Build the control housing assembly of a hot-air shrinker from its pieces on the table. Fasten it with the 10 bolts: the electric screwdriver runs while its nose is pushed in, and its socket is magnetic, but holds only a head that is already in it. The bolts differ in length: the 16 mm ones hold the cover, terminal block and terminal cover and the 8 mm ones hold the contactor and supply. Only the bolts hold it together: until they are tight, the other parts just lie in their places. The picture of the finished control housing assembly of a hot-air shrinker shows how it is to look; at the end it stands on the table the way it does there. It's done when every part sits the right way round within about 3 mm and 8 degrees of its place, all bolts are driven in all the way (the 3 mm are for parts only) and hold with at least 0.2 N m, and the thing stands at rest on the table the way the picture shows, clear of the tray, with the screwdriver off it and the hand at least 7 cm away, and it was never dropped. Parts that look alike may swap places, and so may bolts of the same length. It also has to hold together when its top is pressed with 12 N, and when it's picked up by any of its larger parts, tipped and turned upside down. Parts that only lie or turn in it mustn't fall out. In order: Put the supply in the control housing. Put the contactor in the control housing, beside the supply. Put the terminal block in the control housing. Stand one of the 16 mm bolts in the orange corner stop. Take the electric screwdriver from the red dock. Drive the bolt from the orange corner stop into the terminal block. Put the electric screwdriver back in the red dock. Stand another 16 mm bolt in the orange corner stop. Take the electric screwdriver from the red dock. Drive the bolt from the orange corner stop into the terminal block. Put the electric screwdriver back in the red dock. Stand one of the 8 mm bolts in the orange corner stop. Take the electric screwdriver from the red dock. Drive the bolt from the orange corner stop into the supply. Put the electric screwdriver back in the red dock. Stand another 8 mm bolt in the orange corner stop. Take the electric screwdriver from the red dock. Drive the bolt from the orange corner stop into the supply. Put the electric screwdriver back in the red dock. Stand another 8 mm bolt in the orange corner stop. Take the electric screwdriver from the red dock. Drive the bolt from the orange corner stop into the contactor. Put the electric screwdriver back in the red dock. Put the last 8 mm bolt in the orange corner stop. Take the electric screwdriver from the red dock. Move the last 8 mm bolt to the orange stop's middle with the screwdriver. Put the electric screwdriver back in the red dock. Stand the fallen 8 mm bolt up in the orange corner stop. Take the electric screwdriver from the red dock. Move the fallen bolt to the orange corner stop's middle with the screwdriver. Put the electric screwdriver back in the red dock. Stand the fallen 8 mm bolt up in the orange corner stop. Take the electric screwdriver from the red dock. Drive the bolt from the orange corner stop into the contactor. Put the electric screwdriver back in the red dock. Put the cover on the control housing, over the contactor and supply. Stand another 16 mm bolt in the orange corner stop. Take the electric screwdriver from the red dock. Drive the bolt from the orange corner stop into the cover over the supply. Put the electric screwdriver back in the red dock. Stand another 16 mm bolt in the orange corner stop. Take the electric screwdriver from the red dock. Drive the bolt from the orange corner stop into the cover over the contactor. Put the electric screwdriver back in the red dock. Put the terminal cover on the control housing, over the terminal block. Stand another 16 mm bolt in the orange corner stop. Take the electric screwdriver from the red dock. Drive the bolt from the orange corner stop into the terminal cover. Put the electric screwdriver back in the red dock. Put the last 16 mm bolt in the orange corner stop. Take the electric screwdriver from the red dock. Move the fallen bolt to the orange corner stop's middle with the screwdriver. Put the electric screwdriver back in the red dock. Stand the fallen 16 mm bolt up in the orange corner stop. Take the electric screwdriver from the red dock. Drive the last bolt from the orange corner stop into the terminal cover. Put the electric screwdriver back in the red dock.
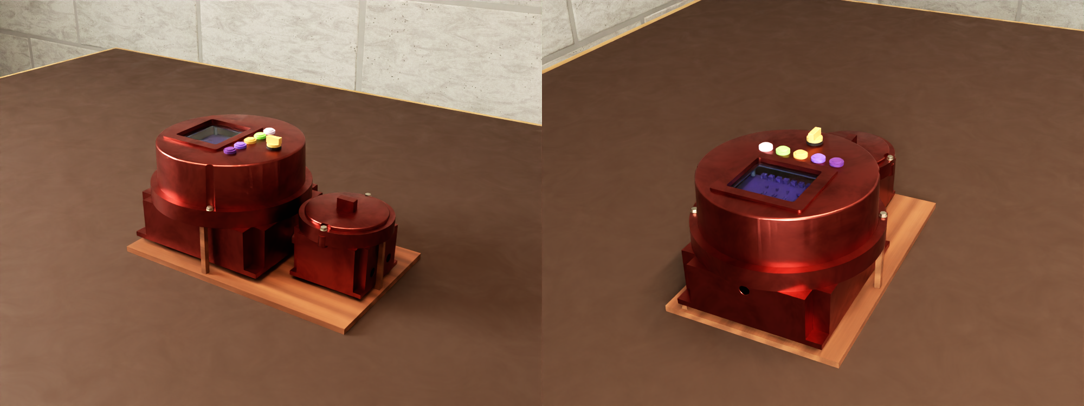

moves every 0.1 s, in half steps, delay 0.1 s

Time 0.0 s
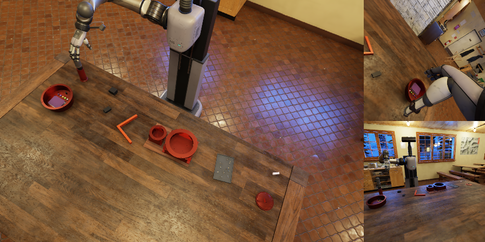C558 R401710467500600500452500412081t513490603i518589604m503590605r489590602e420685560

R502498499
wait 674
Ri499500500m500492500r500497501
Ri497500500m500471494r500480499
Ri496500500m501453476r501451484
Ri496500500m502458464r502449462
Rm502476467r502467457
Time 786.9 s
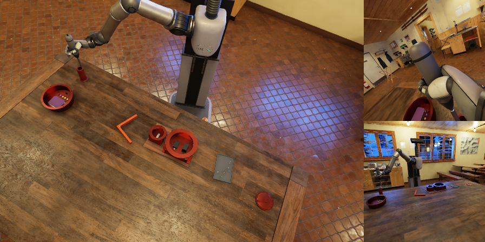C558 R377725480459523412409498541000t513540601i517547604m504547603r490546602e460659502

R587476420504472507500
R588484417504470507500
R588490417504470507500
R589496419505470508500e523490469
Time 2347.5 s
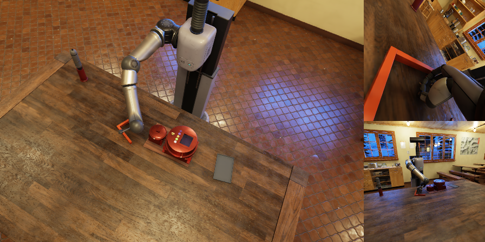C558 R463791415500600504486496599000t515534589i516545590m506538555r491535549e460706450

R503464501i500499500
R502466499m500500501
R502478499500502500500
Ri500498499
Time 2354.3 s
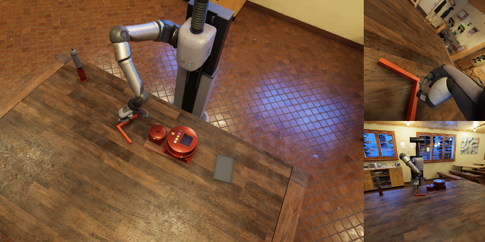C558 R451775412497600499406497465000t515534590i516545591m506537557r491535550e449677464

R491498496498456501500
R490498499498456501500
R492498498500456500500
R492498498500456500500
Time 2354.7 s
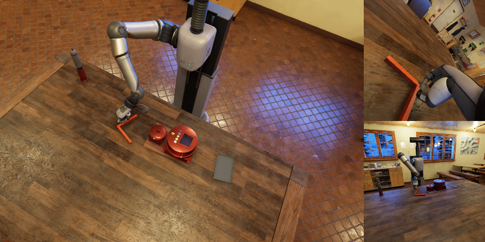C558 R449775412497600498419496441000t515534590i516545591m506537557r491535550e446675469

R492498498500458500500
R492498498500458500500e480502532
R492500498500456500500
R491502496500456500500
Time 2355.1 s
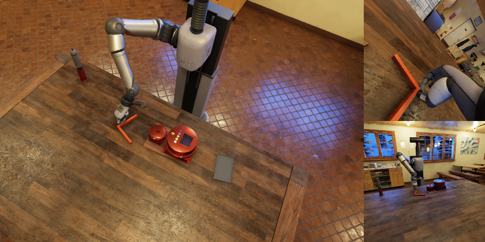C558 R447775412498600498438497422000t515534590i516545591m506537557r491535550e443674474

R491502496500456500500
R492504495500456500500
R491504496500456500500
R489506497500458500500
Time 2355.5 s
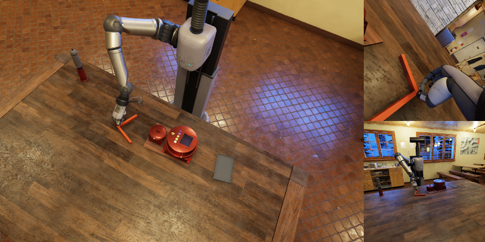C558 R445776411499600497462497408000t515534590i516545591m506537557r491535550e441675478

R489506497499460498500
R492510498499464498500
R496516500500472500500
R498522501500482500500
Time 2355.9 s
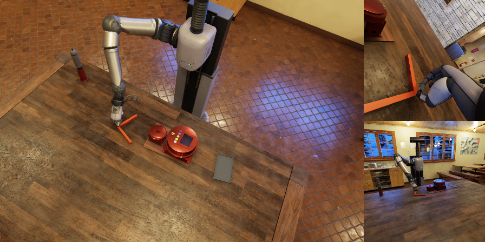C558 R443778410500600497485497401000t515534590i516545591m506537557r491535550e439677481

R500530500
R500528500498496501500
hold
R500506500
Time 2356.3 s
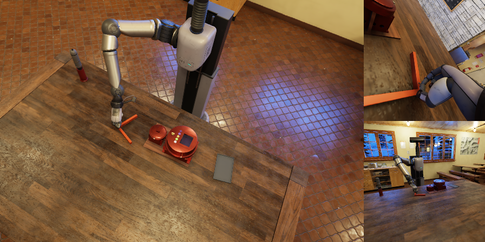C558 R442783411500600497492497400000t515534590i516545591m506537557r491535550e437682482

R502500499500500500500
hold
hold
R503498501
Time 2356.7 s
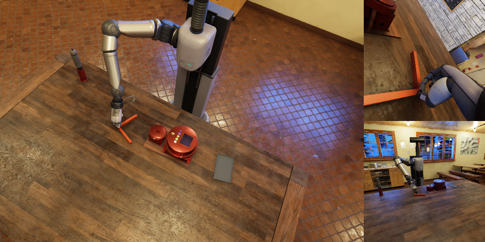C558 R442783410500600496492496400000t515534590i516545591m506537557r491535550e437683482

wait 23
R502502499
R502506499
R500510500
R500510500
R500508500
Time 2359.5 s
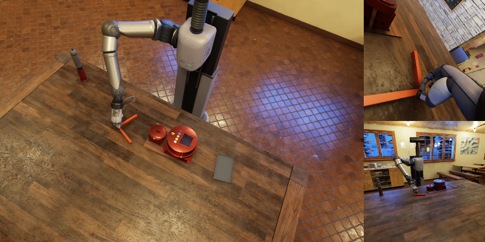C558 R442784410500600496492496400000t515534590i516545591m506537557r491535550e436684481

R503508501
R503506501
R503504501
R503504501
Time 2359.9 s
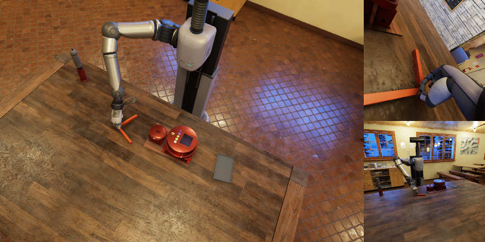C558 R442786410500600496492496400000t515534590i516545591m506537557r491535550e436685481

hold
R503504501
R500504500
hold
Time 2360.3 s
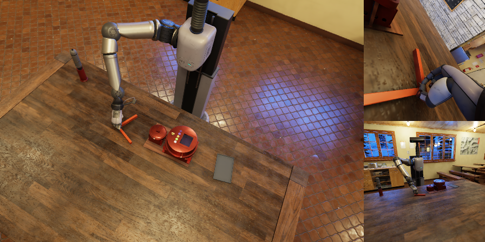C558 R442787410500600496492496400000t515534590i516545591m506537557r491535550e436686481

R503498501t499501500
R502498499
hold
hold
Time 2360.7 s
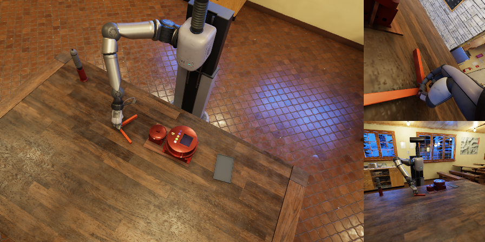C558 R442787410500600496492496400000t515534590i516545591m506537557r491535550e436686481

hold
hold
Rt500501499
hold
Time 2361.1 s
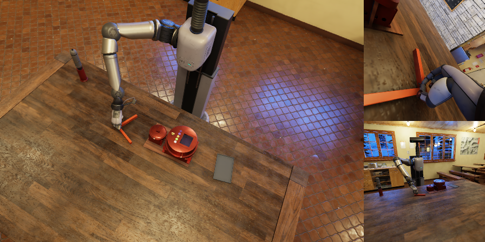C558 R442787410500600496492496400000t514534590i516545591m506537557r491535550e436686481

hold
hold
hold
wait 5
Rt501501500
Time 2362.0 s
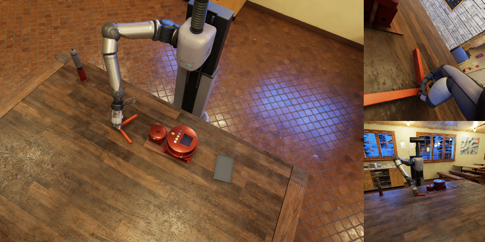C558 R442787410500600496492496400000t514534589i516545591m506537557r491535550e436686481

hold
hold
hold
hold
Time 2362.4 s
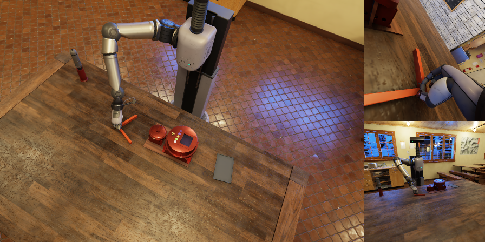C558 R442787410500600496492496400000t515534590i516545591m506537557r491535550e436686481

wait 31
Ri500499500
Rt500501500i500499500
Rt500499500i500501500
R501500502
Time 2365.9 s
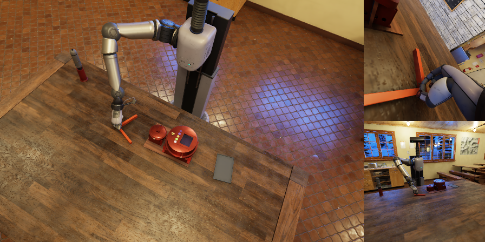C558 R442787410500600496492496400000t515534590i516545591m506537557r491535550e436686481

hold
hold
hold
R503498501
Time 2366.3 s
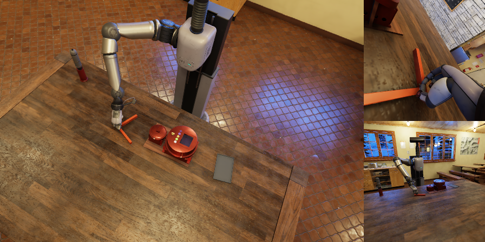C558 R442787410500600496492496400000t515533590i516546591m506537557r491535550e436686481

hold
hold
hold
R504498500
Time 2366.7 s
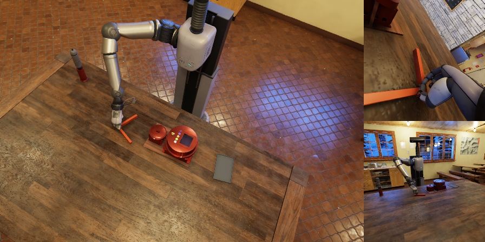C558 R442787410500600496492496400000t515533590i516546591m506537557r491535550e436686481

hold
R504498500
R504498500m500500501r500500501
Rt500499500i500501500m500500503r500499503
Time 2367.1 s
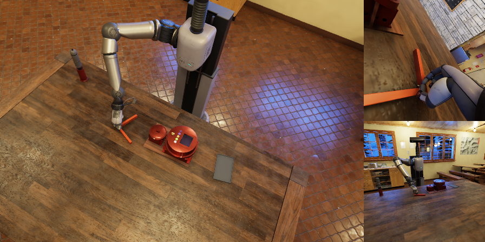C558 R443787410500600496492496400000t515533590i516546591m506537557r491535550e436686481

R504498500t500499501
Ri500501501m500500503r500499503
R504500500m499500504r501499503
hold
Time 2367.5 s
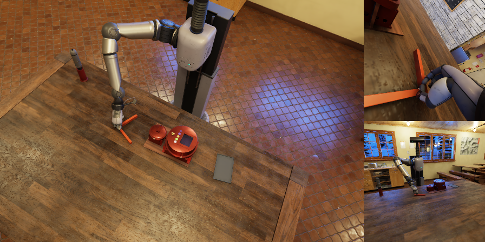C558 R443787410500600496492496400000t515532590i516547591m506536559r491534553e436686481

Rt500504500i500495500
hold
Rt499500500i500499500
Rt500502499i500498499m500500498r500501499
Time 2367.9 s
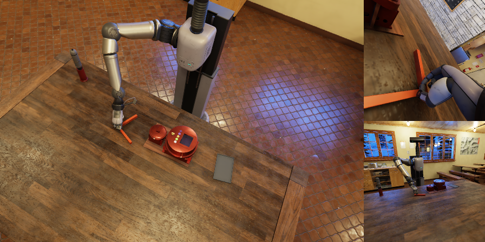C558 R443787410500600496492496400000t515535590i516545592m505536562r492533555e436686481

Rr500500498
Rm500500497
Rr500500498
Rt500500499i500500499m501500500r499500500
Rt500497500i500502500m500500502r500500502
Rt500496500i499504500
Rt500497501m500500502r500500502
hold
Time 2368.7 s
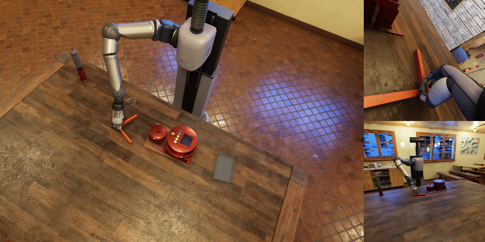C558 R443787410500600496492496400000t514533590i516546591m505536561r492534555e436686481

Rt500496501i499504500
Rt500495501
Rt500495501i499504501
Rt500496501i500501500
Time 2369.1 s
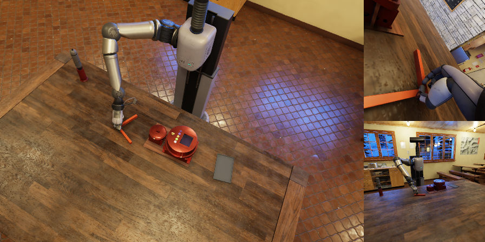C558 R443787410500600496492496400000t515530590i515550591m506536562r492534556e436686481

Rt500495501i500501500
Ri500501500
R503496501
R504490500
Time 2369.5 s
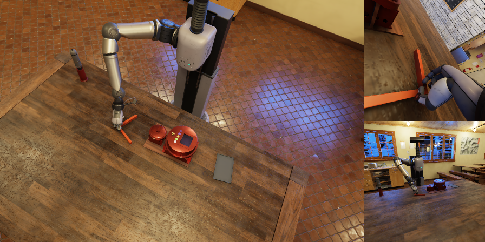C558 R443787410500600496492496400004t515527590i515551591m506536562r492534556e436686481

R503484498t500499501i500499500
R502478499t500503499i500498499m500500498r500500498
R497474499m500500497
R491472501r500500497
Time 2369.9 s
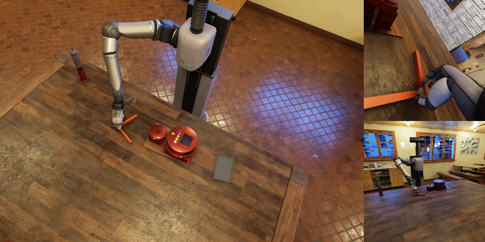C558 R443785410500600496492496400006t514525591i515551591m506536562r492534555e437684481

R491474501t500501500i500501501m500500502r500500501
Rm500500502r500500502
R498492501
Rm500500501
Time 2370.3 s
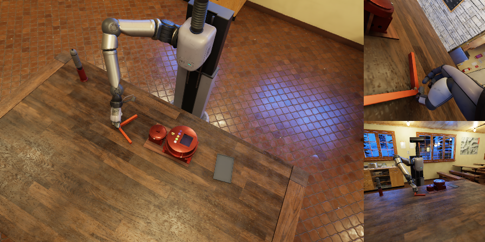C558 R442781410500600496492496400003t515528590i515551591m506536561r492534554e437680482

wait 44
Rt500499501i500501501
Rt500495505i499507507m499501507r500499503
Rt500483513i499520513m498507523r500499516
Rt499471514i501528512m498529539r498517539
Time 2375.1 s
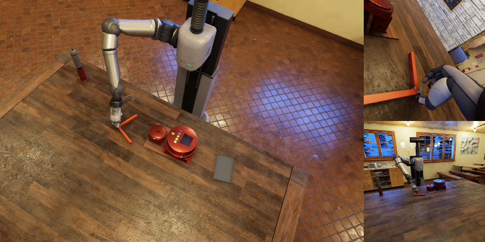C558 R442781410500600496492496400008t515525593i515555596m505536566r492533557e437680482

Rt498470508i502529505m498548534r498546543
Rt499481501i504517500m499546519r498556529
Rt499489498m501529504
Ri501503499m501512500
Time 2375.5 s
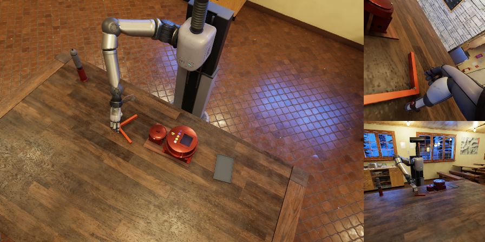C558 R442781410500600496492496400077t513495604i517586605m503583606r489579604e437680482

Rr500506499
Rt500498500
Ri500501500
hold
hold
